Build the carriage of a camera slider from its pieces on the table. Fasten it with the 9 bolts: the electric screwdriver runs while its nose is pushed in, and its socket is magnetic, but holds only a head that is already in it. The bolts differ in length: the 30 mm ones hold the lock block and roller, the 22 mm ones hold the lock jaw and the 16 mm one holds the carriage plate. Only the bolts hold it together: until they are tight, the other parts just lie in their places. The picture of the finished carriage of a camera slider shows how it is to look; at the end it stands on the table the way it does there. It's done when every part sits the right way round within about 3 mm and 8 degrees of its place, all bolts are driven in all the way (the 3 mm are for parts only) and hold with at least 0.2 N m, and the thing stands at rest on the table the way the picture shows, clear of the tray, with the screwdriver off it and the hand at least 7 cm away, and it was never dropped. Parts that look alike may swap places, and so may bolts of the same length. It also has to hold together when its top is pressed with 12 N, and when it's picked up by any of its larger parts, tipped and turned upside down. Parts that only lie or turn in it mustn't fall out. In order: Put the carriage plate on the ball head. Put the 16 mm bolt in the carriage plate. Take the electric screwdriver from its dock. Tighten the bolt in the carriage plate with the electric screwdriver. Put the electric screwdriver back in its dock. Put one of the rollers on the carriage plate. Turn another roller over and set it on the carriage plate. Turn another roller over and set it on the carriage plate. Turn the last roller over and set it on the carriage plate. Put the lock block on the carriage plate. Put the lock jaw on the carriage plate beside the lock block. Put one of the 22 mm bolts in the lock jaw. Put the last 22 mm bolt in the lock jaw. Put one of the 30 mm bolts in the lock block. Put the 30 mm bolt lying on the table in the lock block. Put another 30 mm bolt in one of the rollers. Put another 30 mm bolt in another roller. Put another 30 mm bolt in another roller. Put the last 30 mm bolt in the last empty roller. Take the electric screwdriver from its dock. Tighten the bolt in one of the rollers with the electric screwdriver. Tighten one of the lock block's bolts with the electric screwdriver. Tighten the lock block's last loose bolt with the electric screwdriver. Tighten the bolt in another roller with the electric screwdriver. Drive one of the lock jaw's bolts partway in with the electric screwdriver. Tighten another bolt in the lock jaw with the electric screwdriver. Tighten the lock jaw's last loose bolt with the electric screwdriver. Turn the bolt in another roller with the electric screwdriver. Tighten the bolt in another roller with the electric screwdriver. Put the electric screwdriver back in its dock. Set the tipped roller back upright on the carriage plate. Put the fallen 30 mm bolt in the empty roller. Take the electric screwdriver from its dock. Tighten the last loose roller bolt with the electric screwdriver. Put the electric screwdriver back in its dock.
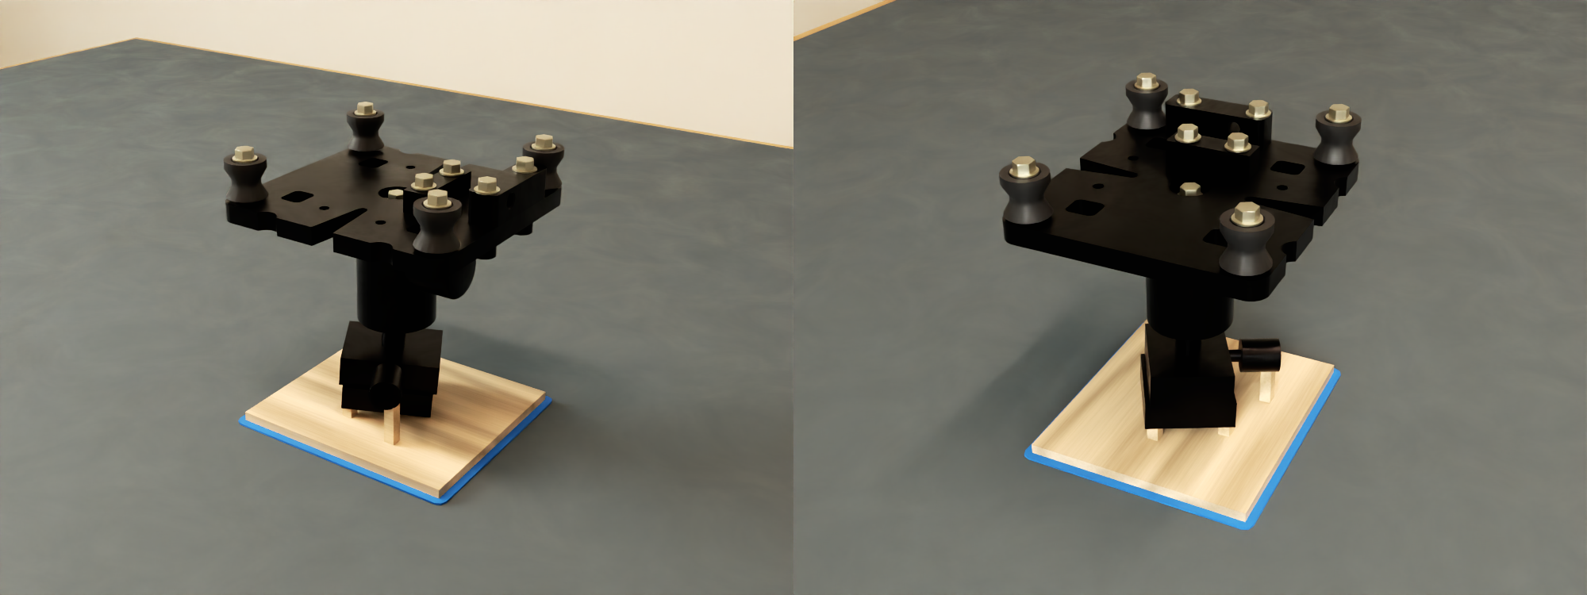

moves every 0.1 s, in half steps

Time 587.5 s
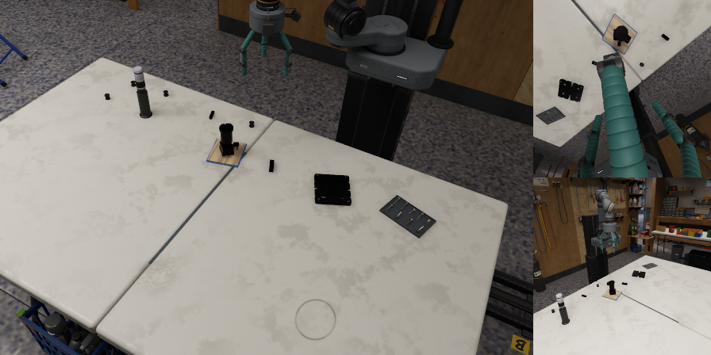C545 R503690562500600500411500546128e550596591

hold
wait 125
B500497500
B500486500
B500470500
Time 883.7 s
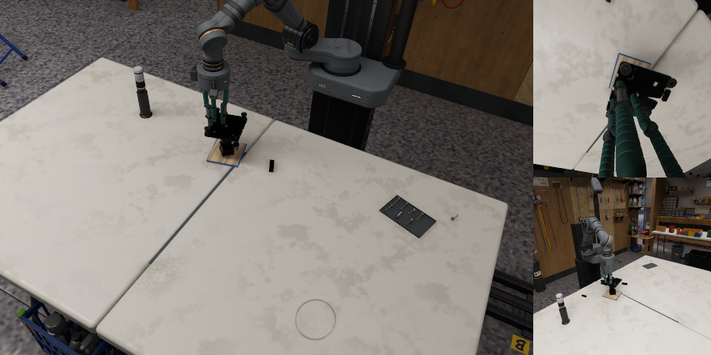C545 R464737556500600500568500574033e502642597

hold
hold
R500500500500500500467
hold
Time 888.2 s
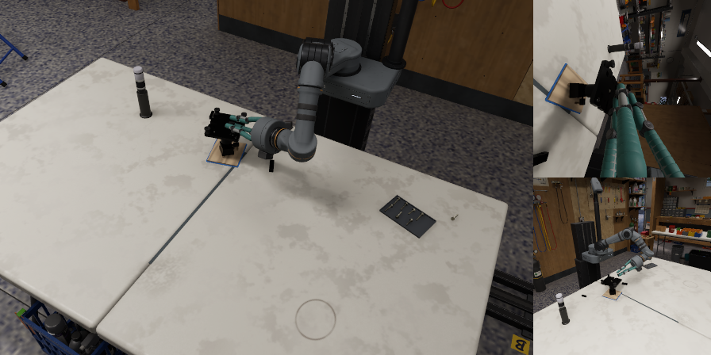C545 R480728541431527568441424471019e536667532

R514502485558486487500
R513502487551488490500
R509508489538490493500
R505518496522496495500
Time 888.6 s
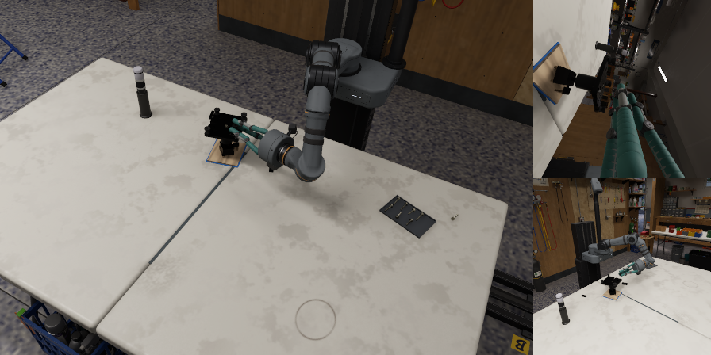C545 R482729538427507568440446441019e541678524

R501528498511498497500
R501530498
R501520498
hold
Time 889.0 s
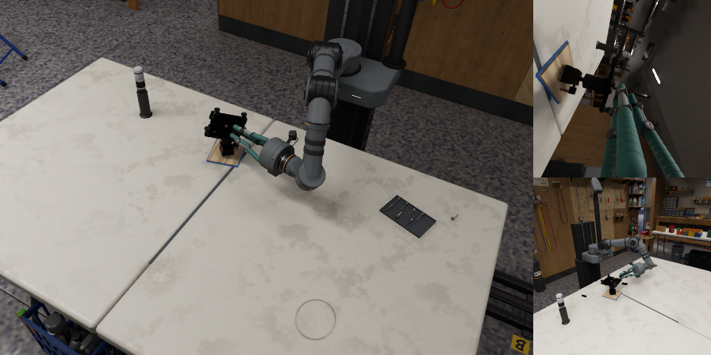C545 R482735537426504567440450438019e542684522

hold
hold
hold
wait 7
R499504502
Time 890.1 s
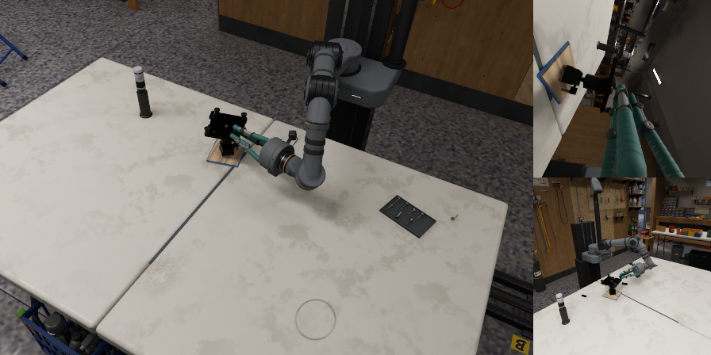C545 R482735537426505567440450438019e542684522

R499508502499500497500
R499508502
R500506500499500497500
R500506500
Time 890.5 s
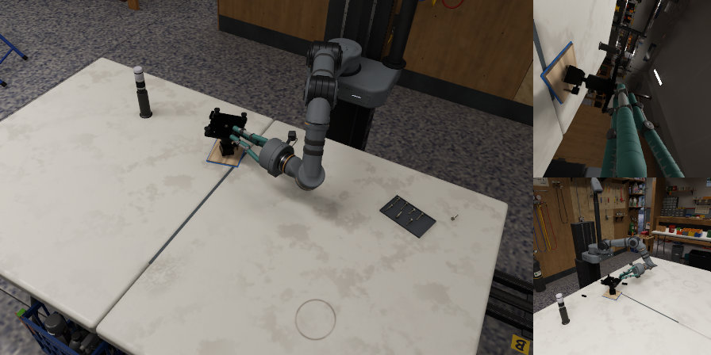C545 R482736538426506567439450438019e542684522

hold
hold
hold
R500502500
hold
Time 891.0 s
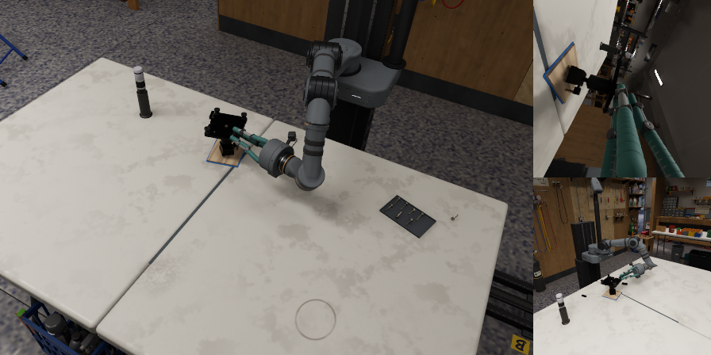C545 R482737538426506567439450438019e542684522

R500502500
R502502501
R501502503
R499502502
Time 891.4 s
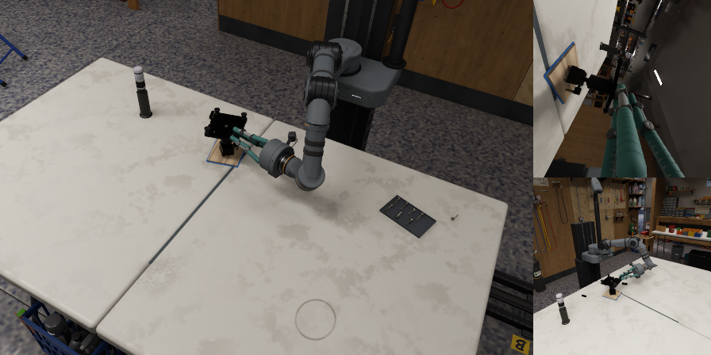C545 R482737538426506567439450438019e542685522

hold
R498502499
hold
hold
hold
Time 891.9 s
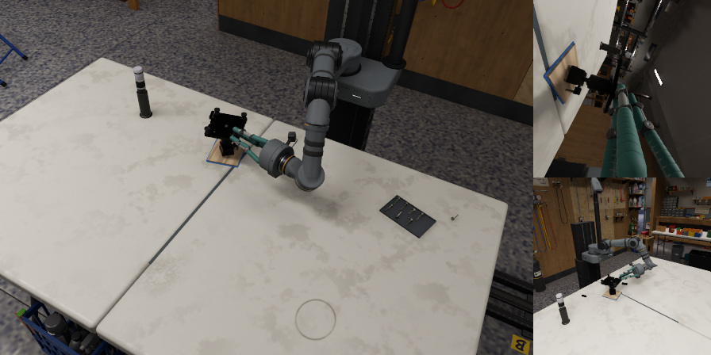C545 R482737538426506567439450438019e541685522

hold
hold
hold
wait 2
Re509492489
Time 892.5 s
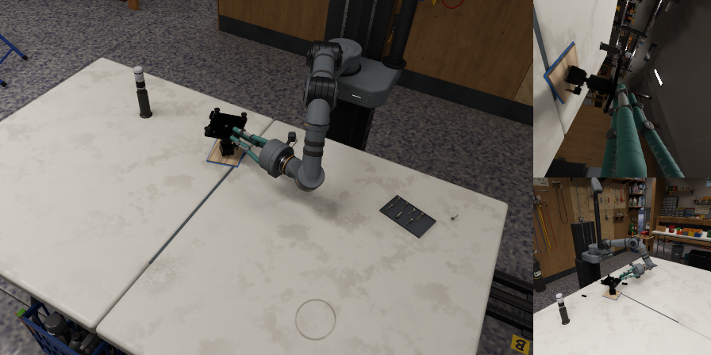C545 R482737538426506567439450438019e541685522

hold
hold
hold
hold
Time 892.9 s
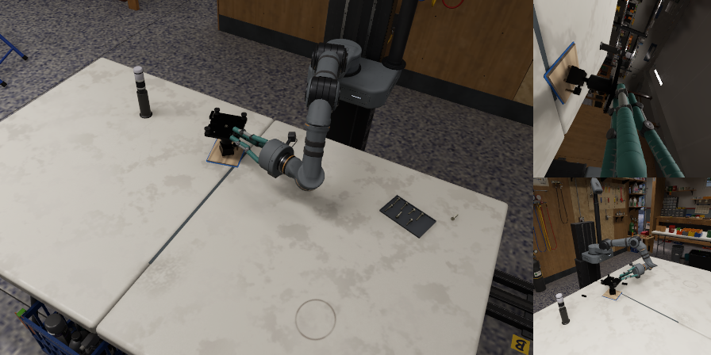C545 R482737538426506567439450438019e543684521

hold
hold
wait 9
R500502500500500500514
R500498500500500500511
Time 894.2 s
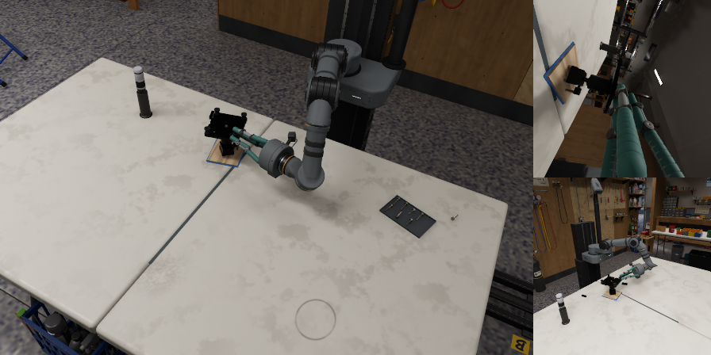C545 R482737538426506567439450438021e543684521

R498496499
R498496499
hold
hold
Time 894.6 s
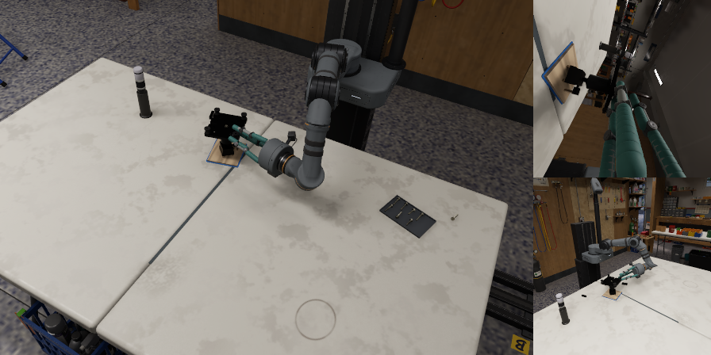C545 R482736538426506567439450438030e543683521

hold
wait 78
Re509494494
R506498494
R520494484
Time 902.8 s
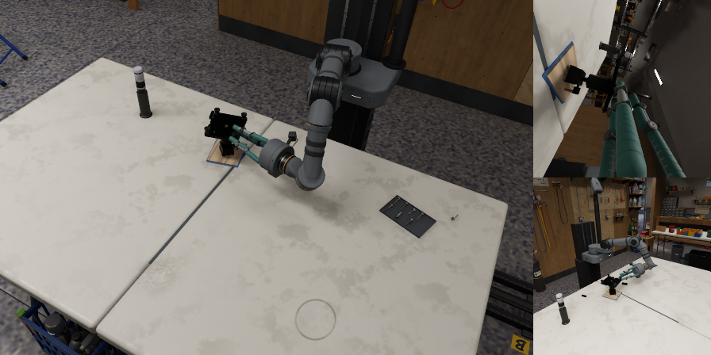C545 R483736537426506567439450438030e544683520

R523482482499500497500
R522466491500504496500
R528456513500512488500
R536458541500522477500
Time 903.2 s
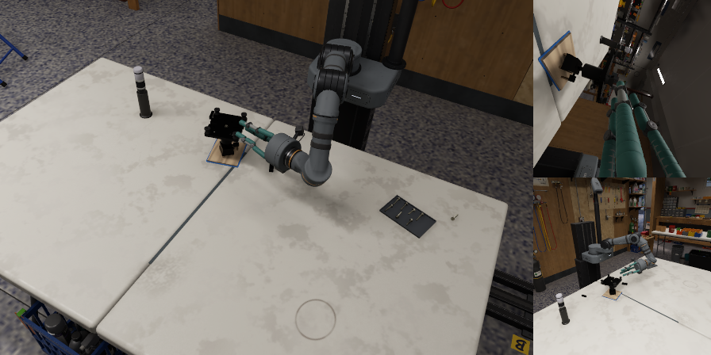C545 R489729537431511572432455442030e547677520

R541458563501532468500
R546454574503538462500
R548452578504538460500
R550450579504540460500
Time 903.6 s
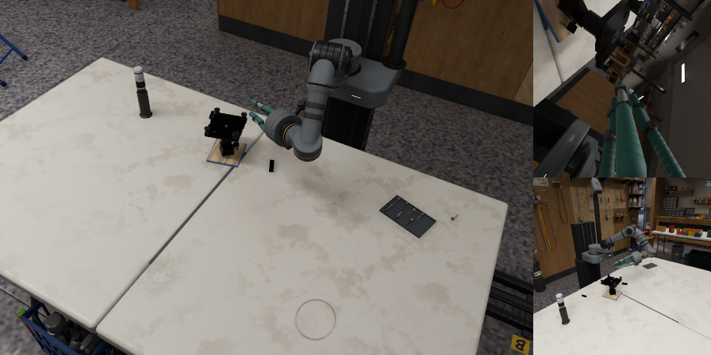C545 R499719553456526586410478461030e543661529

R551450577504540460500
R552452575502542459500
R555456567501542461500
R555460558497542463500
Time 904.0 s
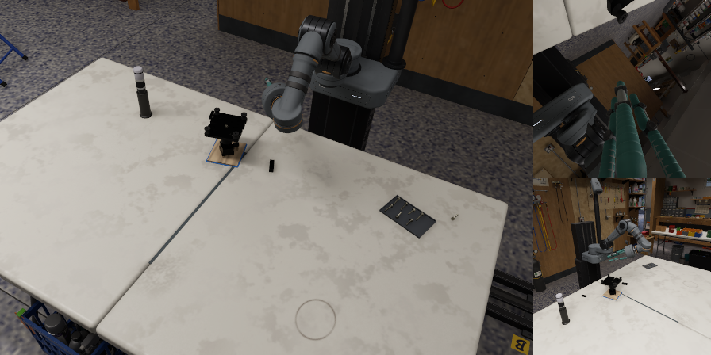C545 R510709568492534594401507489030e536649540

R561466546494542465500
R567470533491542466500
R568474519487540468500
R568480508483542470500
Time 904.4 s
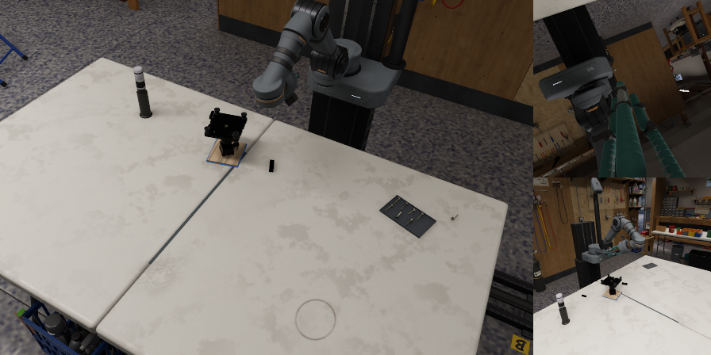C545 R524703574528541587406531515030e531643551

R568486498481542474500
R567490490480542476500
R568490486479542477500
R566488485478542479500
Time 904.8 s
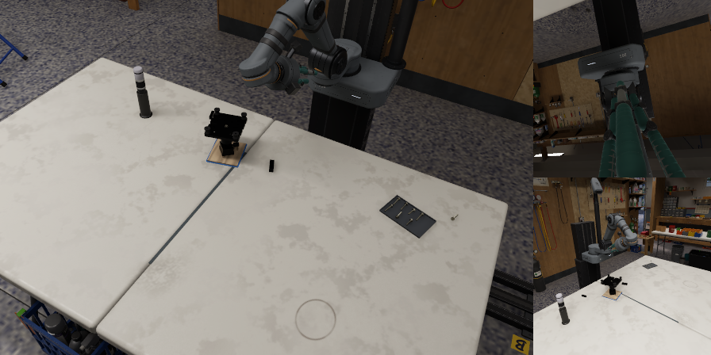C545 R539700572559546567421550535030e528638560

R560490479477542481500
R552494474476544482500
R542498467475544487500
R531502465476544492500e515490533
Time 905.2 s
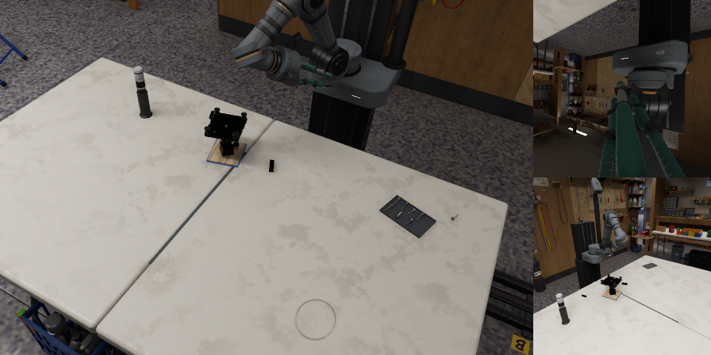C545 R549699566581547536441566546030e529634569

R520504461476544497500
R513506454477544500500
R501510449477544502500
R494514446478544505500
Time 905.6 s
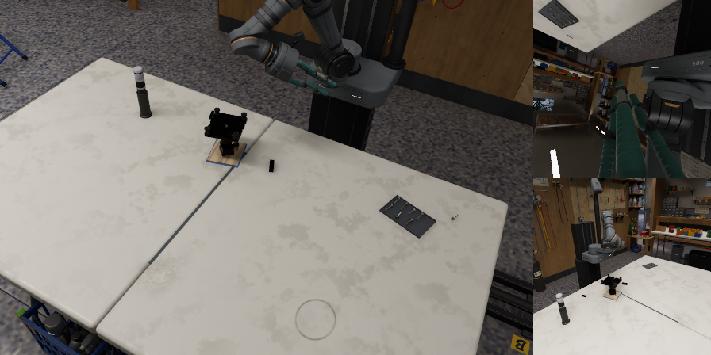C545 R551701555587550499457575551030e532632576

R491518447479546508500
R487520449480546509500
R480528457482546510500
R472538461484548511500
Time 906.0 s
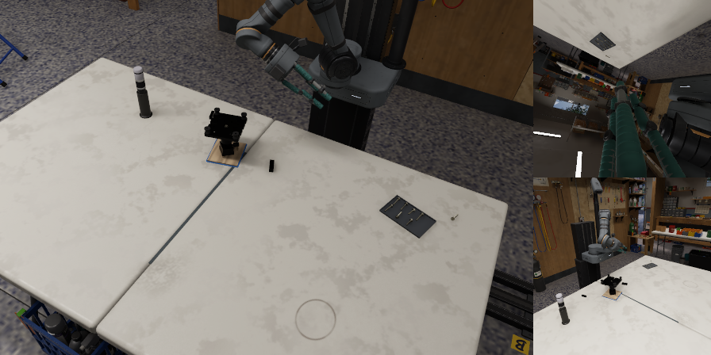C545 R548707545577552463471580552030e535631581

R463552472487548513500
R454566483491548514500
R448578493495548516500e496514528
R445584501499546516500
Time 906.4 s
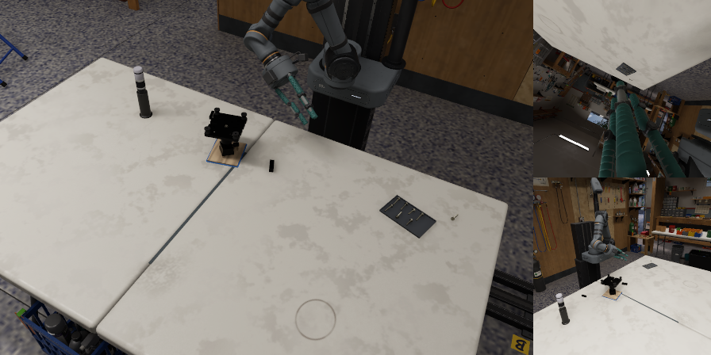C545 R538722542554554436483582555030e533633587

R448584507504544517500
R445584513505540518500
R444586517505538515500e486532534
R445588520506538513500
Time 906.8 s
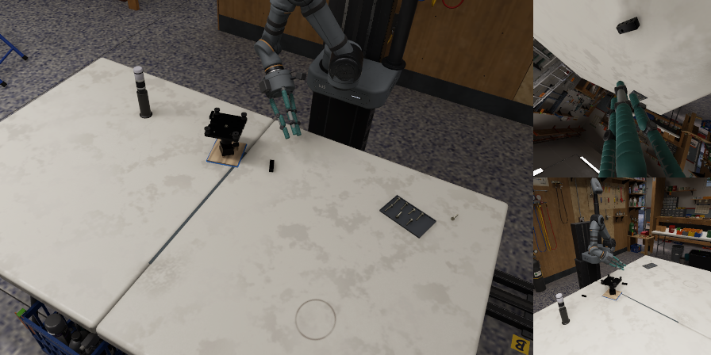C545 R526740544527559424493580560030e527640595

R445586520506538513500
R445582520508538514500
R452574517506534513500
R460562510507526511500
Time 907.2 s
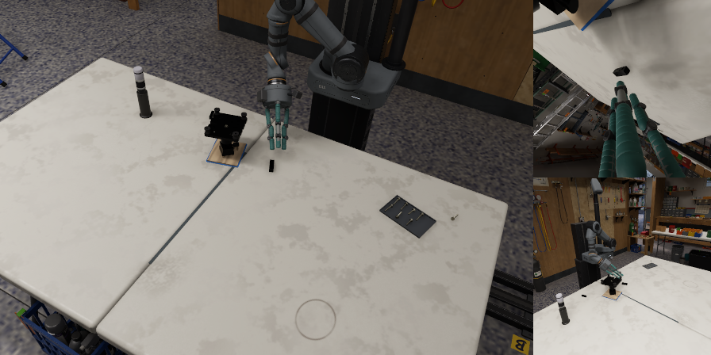C545 R515757548502562422502578562030e521651603

R472546499505518508500
R485528486
R493514484
hold
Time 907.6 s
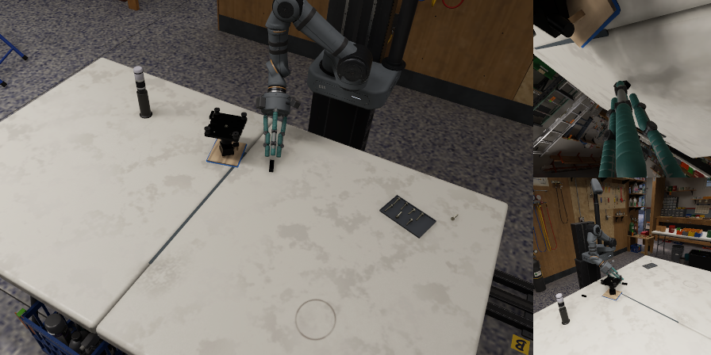C545 R512763546497563423504577563030e520657602

hold
hold
hold
hold
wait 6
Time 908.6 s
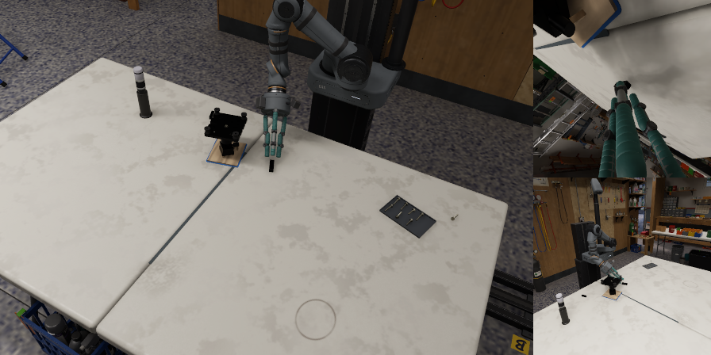C545 R512763546496564423504577563030e520657602

R498504492502502501500
R498512480
R500518474502502501500
R499518476
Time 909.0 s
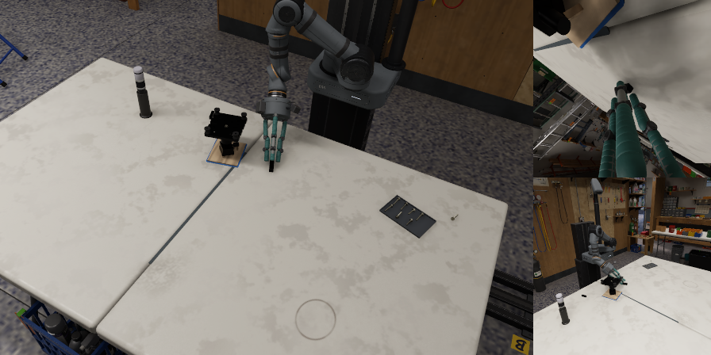C545 R512765542495564424504577564030e520658598

R498512485
hold
R498502499
R498502499500500500470
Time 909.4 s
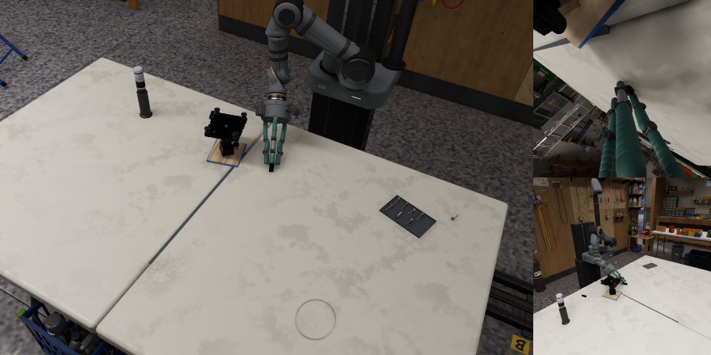C545 R512766541495564424504577564030e519660597

hold
hold
hold
hold
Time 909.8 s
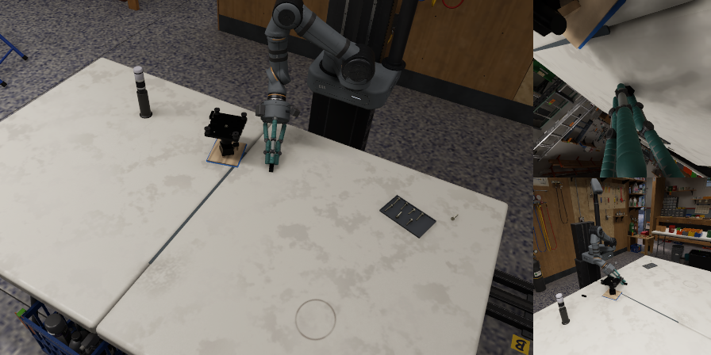C545 R512767540495564424504577564019e519660596

hold
hold
hold
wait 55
R501486498
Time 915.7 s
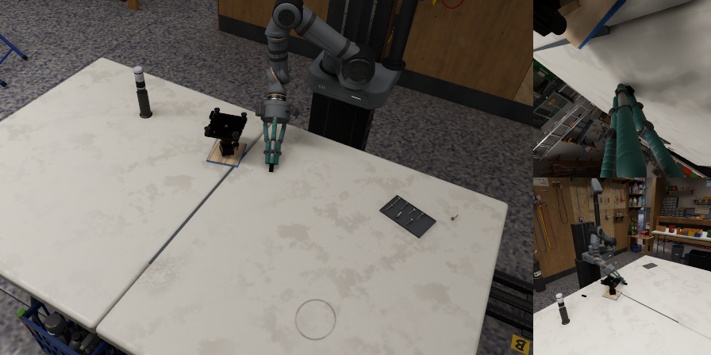C545 R512766540495564424504577564019e519660596

R502468497
R509462482499494490500
R521468463496484476500
R526474448496476465500
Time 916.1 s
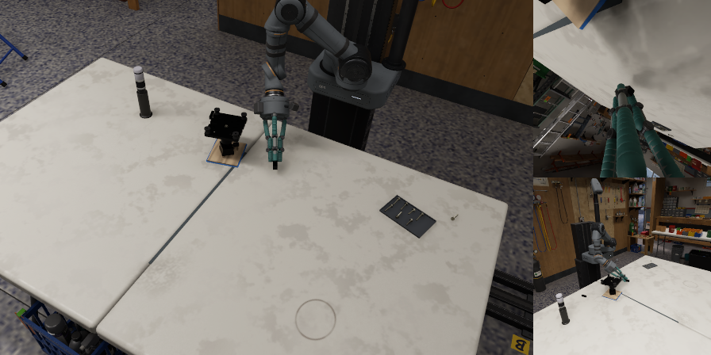C545 R515759535508564423508576564019e520654592

R533478440497472460500
R539480446503472457500
R540484459511474457500
R538490477518476460500
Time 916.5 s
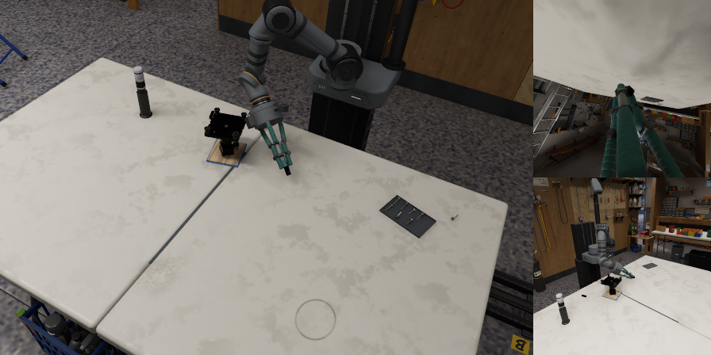C545 R522755525543560432517568571019e511655580

R537498490528476463500
R532502501536478469500
R528504508543478473500
R519506514549482479500
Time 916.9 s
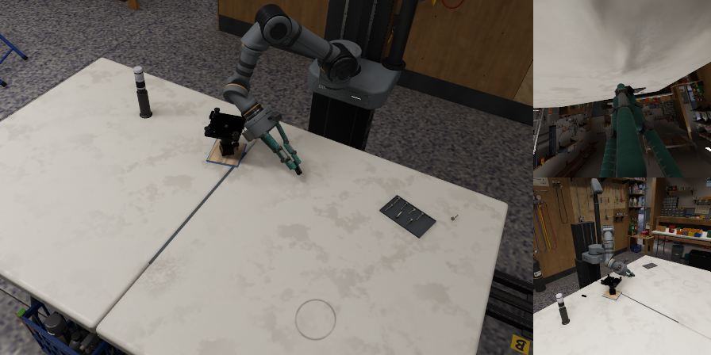C545 R529756526566564460516540590019e507657568

R507508519555486487500
R498508522558490494500
R491508525561492501500
R481508526561494508500
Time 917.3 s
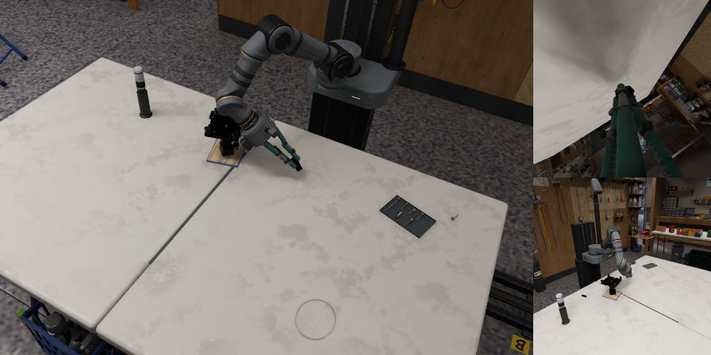C545 R528757531570572495510497599019e508659557

R473506523561498515500
R466502516563504523500
R459498512562508532500
R455494507557510538500
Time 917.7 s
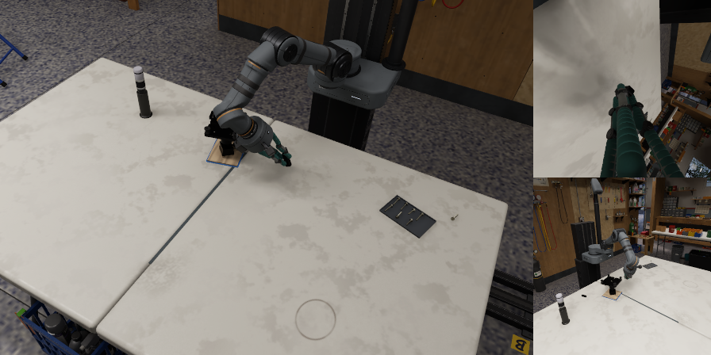C545 R520757534555578528518456588019e512663547

R455494505551510539500
R458494502543510537500
R464494501538508533500
R474502500529506525500
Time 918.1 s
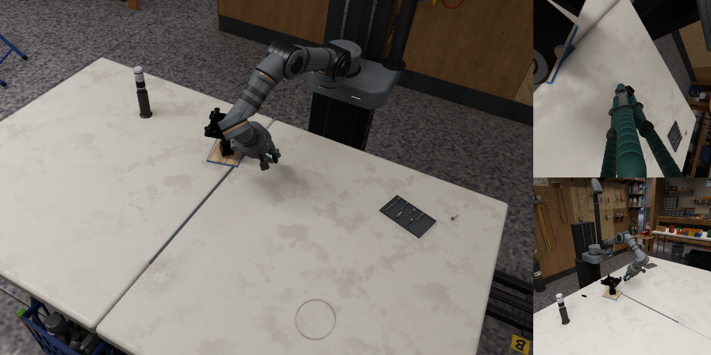C545 R511756535537579549538439569019e516668539

R483512501518504516500
R492524502509502508500
R497530501
R500522500
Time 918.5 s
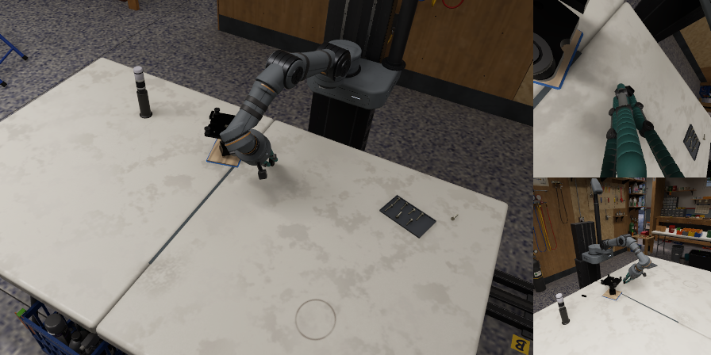C545 R509761535534577554542436565019e516674536

hold
R500502500
R500500500500500500500
hold
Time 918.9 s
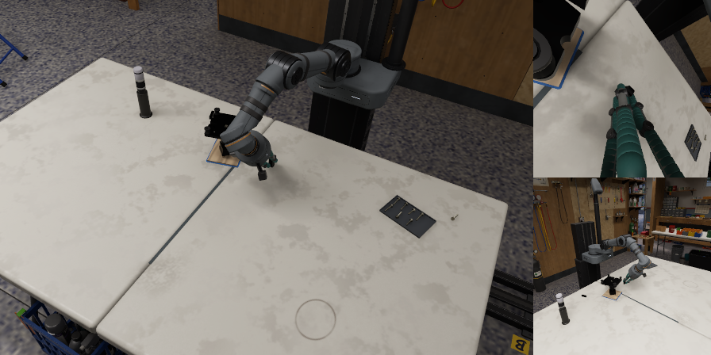C545 R509761535534578553543437565019e516675536

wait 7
R500502500
R500504500
R501508498
R501508498499502497500
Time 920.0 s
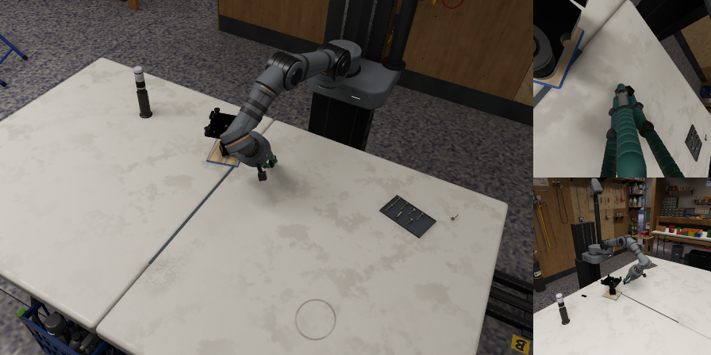C545 R509762535534577554542437565019e515676535

R501508498
hold
hold
R500500500
hold
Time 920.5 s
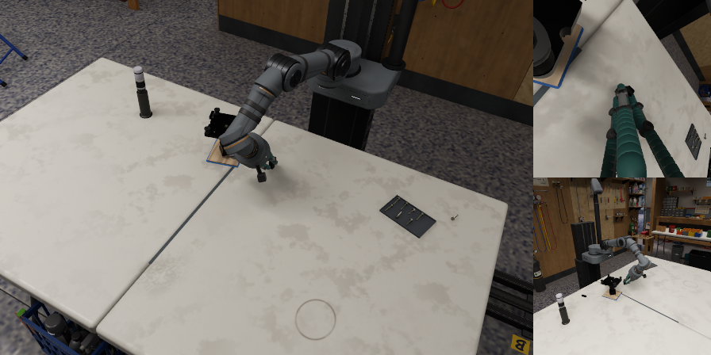C545 R510763535535577553542436565019e515677535

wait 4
R500500500500500500515
R500502500500500500510
R498504499
hold
